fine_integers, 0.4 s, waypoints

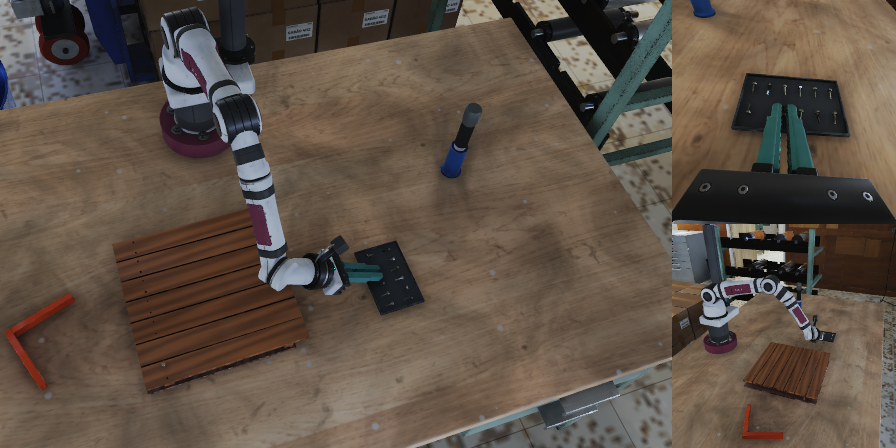R 471 253 17, -1 85 -53, 100 2 0, 6. Camera 1003 -117 1210, -47 24 -85, 32 94 8
47102,25311,1663,-15883,-16183,-8846,620

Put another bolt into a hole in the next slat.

47174,24824,3001,-15946,-16365,-8662,0
